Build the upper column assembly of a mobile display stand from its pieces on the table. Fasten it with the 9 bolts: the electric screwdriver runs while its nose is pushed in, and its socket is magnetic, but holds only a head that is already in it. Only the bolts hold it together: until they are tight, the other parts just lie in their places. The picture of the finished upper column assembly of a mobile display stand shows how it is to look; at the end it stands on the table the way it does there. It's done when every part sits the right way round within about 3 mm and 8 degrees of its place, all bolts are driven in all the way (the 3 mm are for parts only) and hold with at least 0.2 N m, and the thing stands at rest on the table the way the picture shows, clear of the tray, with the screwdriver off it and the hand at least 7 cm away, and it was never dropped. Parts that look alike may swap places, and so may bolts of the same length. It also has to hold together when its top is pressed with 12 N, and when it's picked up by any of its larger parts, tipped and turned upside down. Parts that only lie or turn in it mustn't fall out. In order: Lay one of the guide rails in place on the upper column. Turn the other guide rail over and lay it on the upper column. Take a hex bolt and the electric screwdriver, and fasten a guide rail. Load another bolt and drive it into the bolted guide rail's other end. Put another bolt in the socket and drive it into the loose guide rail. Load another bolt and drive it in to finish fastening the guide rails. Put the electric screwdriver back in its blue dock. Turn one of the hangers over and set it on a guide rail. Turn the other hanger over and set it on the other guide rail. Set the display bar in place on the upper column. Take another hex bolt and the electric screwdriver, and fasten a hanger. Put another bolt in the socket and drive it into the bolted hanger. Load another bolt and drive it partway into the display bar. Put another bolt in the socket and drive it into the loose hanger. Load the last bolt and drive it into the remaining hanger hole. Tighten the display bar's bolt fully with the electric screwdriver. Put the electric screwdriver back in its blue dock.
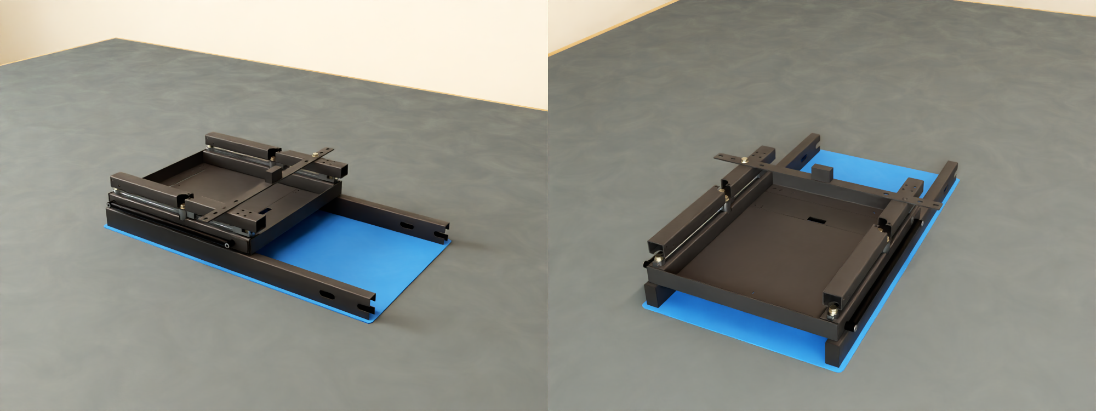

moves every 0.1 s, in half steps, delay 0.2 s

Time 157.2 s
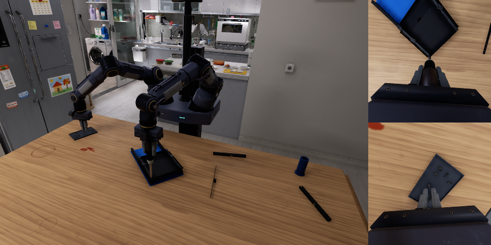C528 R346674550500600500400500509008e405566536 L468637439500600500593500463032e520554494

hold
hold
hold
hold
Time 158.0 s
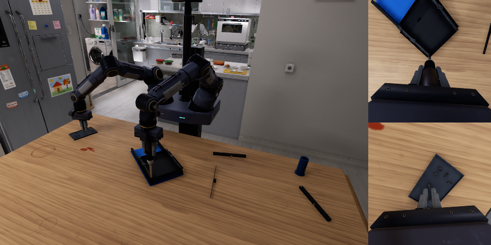C528 R346674550500600500400500509008e405566536 L468637439500600500593500463032e520554494

hold
hold
hold
hold
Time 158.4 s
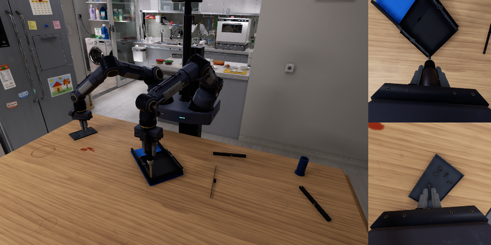C528 R346674550500600500400500509008e405566536 L468637439500600500593500463032e519554494

L503508503
hold
hold
hold
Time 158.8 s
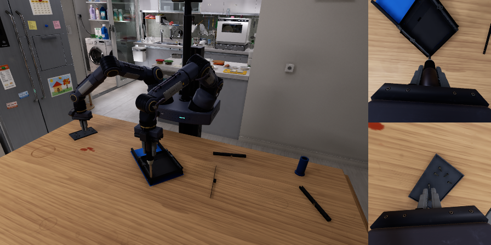C528 R346674550500600500400500509008e405566536 L468637439500600500593500463032e519554494

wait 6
R502500501
R502506501500502500500
R503512503500504500500
R503516503500506500500
R504518501500506500500
R504516501
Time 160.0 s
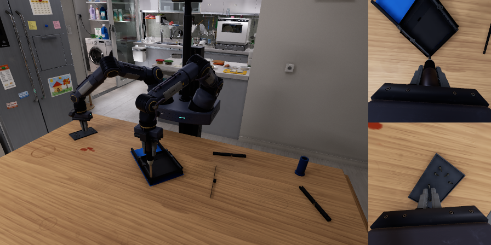C528 R346675550501600500401501510008e405567536 L468637439500600500593500463032e519554494

R502512501
R502506501e500512494
R502502501
hold
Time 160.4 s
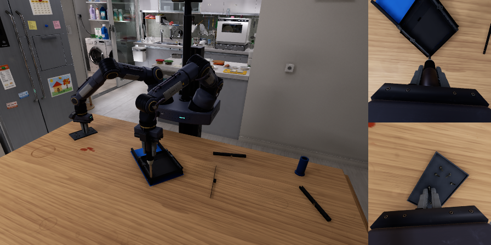C528 R346679551501600500401501513008e404569536 L468637439500600500593500463032e519554494

hold
R502498501500502500492
hold
hold
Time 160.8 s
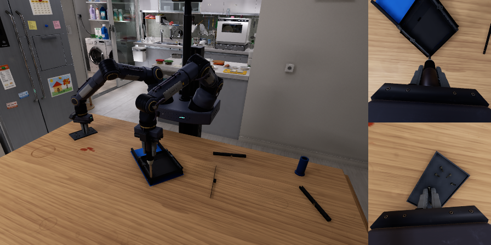C528 R346679551501600500401501513008e404570535 L468637439500600500593500463032e519554494

hold
hold
hold
hold
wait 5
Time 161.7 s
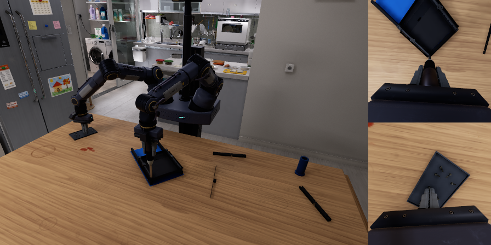C528 R346679551501600500401501514002e404570535 L468637439500600500593500463032e519554494

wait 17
R502494501501500502509
R502484501
R504470499498498501500
R509458495497496497500
R525452487493492491500
R549458474488484485500
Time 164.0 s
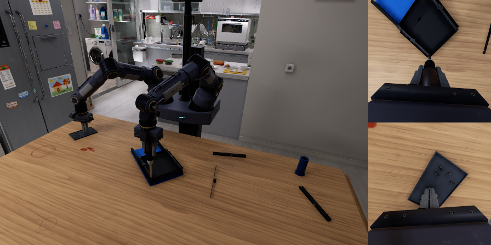C528 R346675551500600499401501513002e406566536 L468637439500600500593500463032e519554494

R572468461480476479509
R589480453476468471500e505468517
R594486449474466468500
R599488446473464468500
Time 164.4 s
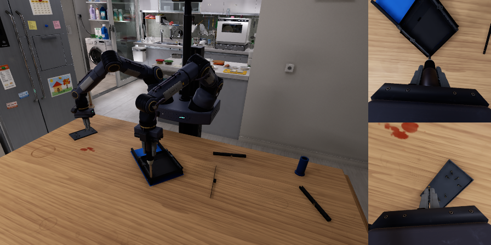C528 R355668546510599492401510502002e407558539 L468637439500600500593500463032e519554494

R598484448473466468500
R599484452473466468500
R597482453473466468500e493500504
R599482452471466469500
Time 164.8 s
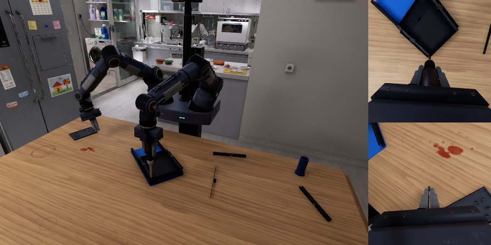C528 R375666535535591479408530474002e407554542 L468637439500600500593500463032e519555494

R598480450469468469500
R597480453463472473500e490508503
R595480453460478474500
R595482453456482475500
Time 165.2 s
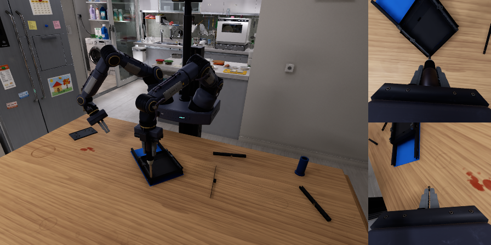C528 R397661523562574473428540443002e405554543 L468637438500600500593500463032e519554494

R596480451454482475500
R594480451456484477500e490526492
R596478451454484475500
R596478451454484475500
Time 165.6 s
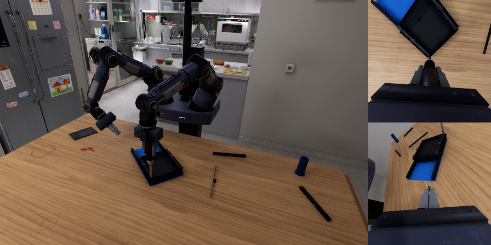C528 R417658513578551463444530423002e402557543 L468637439500600500593500463032e519554494

R591478452454484477500
R586482458459486478500e499548475
R576484467464488481500
R556488476473490487500
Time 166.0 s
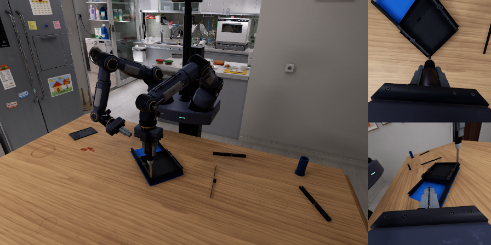C528 R436653503589524461457511410002e401565540 L468637439500600500593500463032e519554494

R532492487483494492500
R513496496
hold
hold
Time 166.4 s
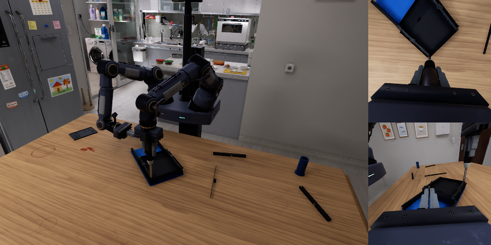C528 R445651499592510463463500407002e401569538 L468637438500600500593500463032e519554494

R500500500500500500500
hold
hold
R502498501
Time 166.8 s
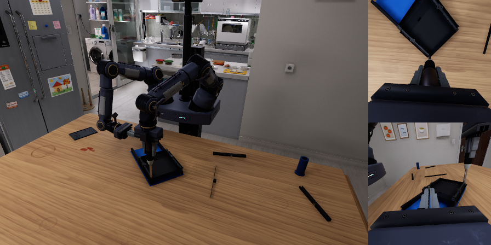C528 R445651499592510463463499407002e401570538 L468637438500600500593500463032e519554494

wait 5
L503504503
L505496503
L505484503
L503468503
L502448506
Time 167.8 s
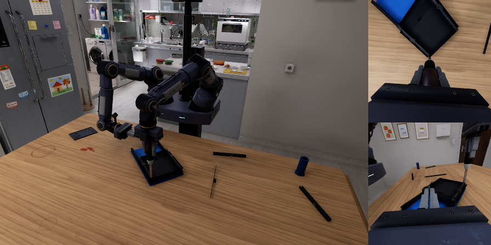C528 R446651499592510463463499407002e401570538 L468637438500600500593500463032e520554494

L499440511
L495444518
L489452536
L482460557
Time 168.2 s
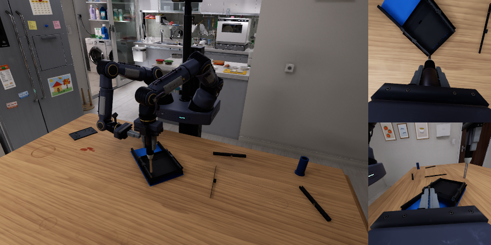C528 R446651499592510463463499407002e401570538 L468629439500600500593500463032e520551496

L476466577
L472470587
L471472589
L471472589
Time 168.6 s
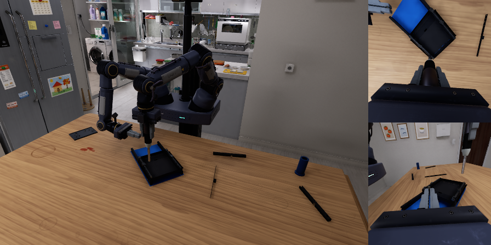C528 R446651499592510463463499407002e401570538 L464620452500600500593500463032e521540504

L471472591
L470472593
L470472593
L471476589
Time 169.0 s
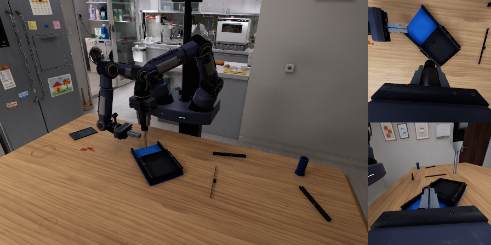C528 R446651499592510463463499407002e401570538 L457615471500600500593500463032e521532512

L474480586
L479490576
L483500559
L487508543
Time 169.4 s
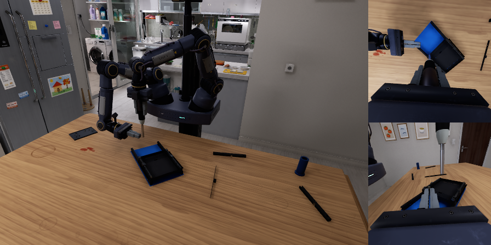C528 R446651499592510463463499407002e401570538 L452611487500600500593500463032e520528518

L491510527
L497508518
hold
hold
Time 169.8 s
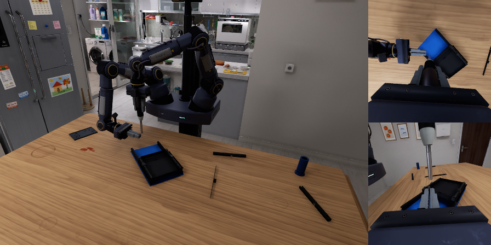C528 R445651499592510463463499407002e401570538 L448612496501600500593500463032e518527521

hold
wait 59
L501498502
L495498505
L490498509
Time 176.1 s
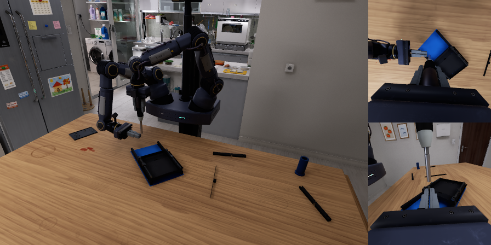C528 R446651499592510463463499407002e401570538 L448613497501600500593500463032e518527521

L486500510
L486504510
L491506507
L499506502
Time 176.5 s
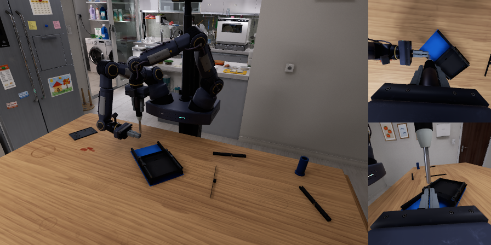C528 R446651499592510463463499407002e401570538 L445614498501600500593500462032e515528521

L502504501
L503504503
R502496501 L503504503
L503508503
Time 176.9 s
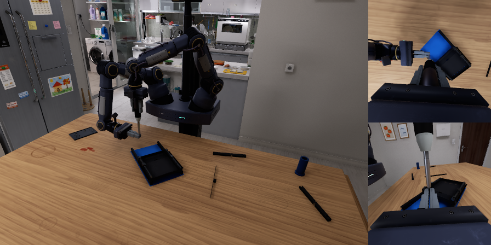C528 R445652499592510463463499407002e401570538 L445615499501600500593500463032e515528521

L504508501
R502496501499500498500 L504508501
L504508501
L505508503
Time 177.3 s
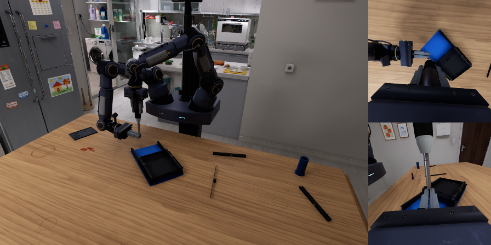C528 R445652499592510463463499407003e401570538 L445616499500600500593500463032e514528521

hold
hold
hold
L502502501
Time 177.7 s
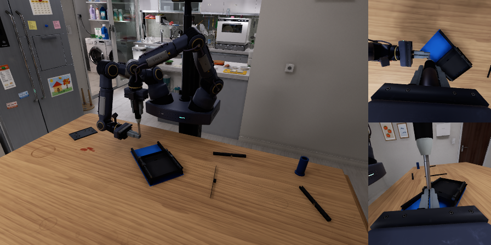C528 R445652499592510463463500407003e401570538 L445617499500600500593500463032e514528521

L502498501
L502496501
hold
hold
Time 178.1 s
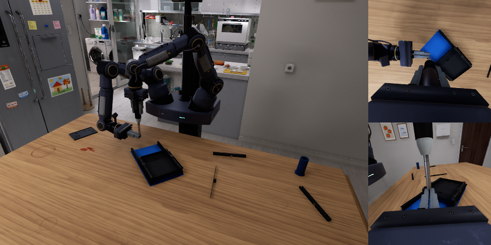C528 R445652499592510463463500407002e401570538 L445617499500600500593500463032e514528521

hold
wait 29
R502498499500500500514
R502498499500500500511
hold
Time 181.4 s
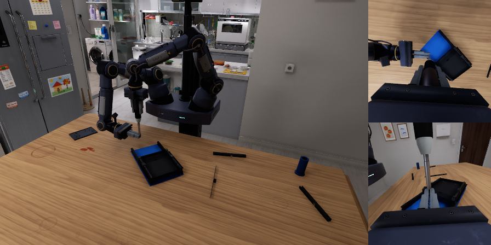C528 R446652499592510463463500407002e401570538 L445616499500600500593500463032e514528521

hold
hold
L501498502501500502500
R497498505 L502496499
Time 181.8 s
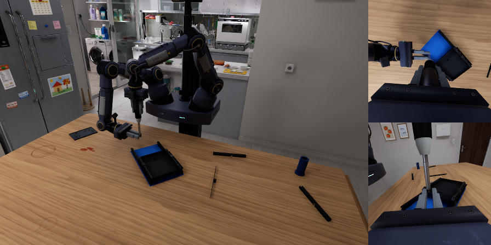C528 R446652499592510463463500407013e401570537 L445617499501600500593500462032e514528521

R489496507 L502494491
R475496513 L500494477
R458494520497498503500 L498498461
R441498529492496510496 L495504445
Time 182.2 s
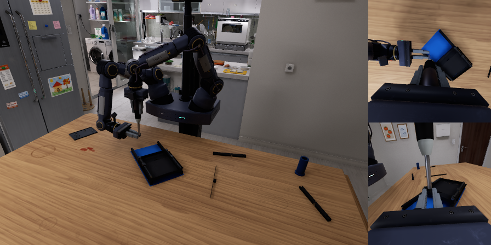C528 R443651500592510463463500407013e400570539 L445617497500600501593501462032e514529520

R430502534485492523500 L496516433
R424508542479488537500e491476519 L497526428
R420514547470484550505 L497532435
R418516549465480555500 L496530449
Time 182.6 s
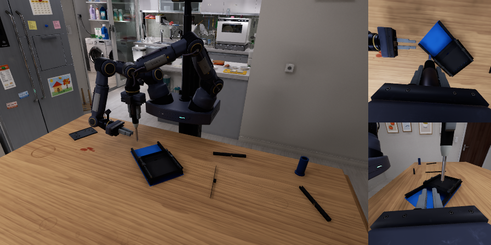C528 R429652507592520466469485406008e397566543 L443620484500600501593500463032e511535514

R413516553464480558500 L496530464
R412516551466478557500 L498524478
R412516551468472557500e502466522 L501518487e494520485
R410516552470466558500 L504510493
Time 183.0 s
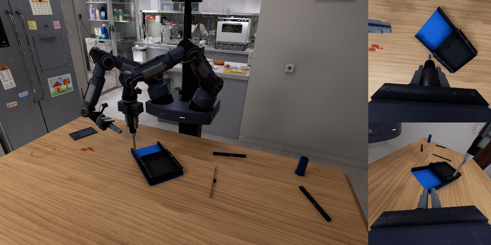C528 R411656517583547470493455411008e395558550 L442627475500600501593500462032e508541510

R410514552474462555500
R410514552477458554500
R410516552479458553500
R410514552481456551500e502482514 L501496502
